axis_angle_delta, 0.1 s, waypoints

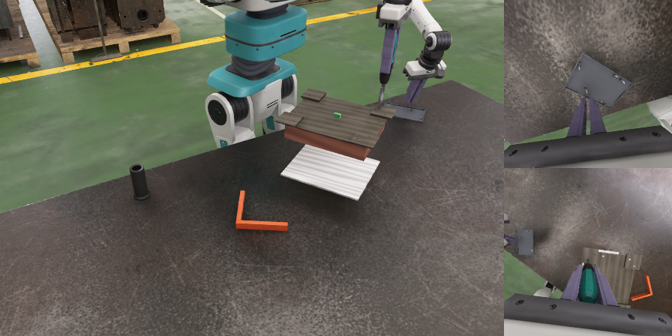R 538 -71 321, 3 0 -100, 23 -97 1, 27. L 456 329 42, -26 16 -95, -52 -85 0, 8. Base. Camera 1045 -1125 802, -56 58 -59, 72 69 0

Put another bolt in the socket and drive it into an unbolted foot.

right position: -0.1 0.0 -0.1; rotation: 0.00 0.01 1.00 47.8; gripper: 0.0
left position: 0.0 0.0 0.0; rotation: -0.13 0.02 0.99 0.7; gripper: 0.9
base: 0.0 0.0 0.0
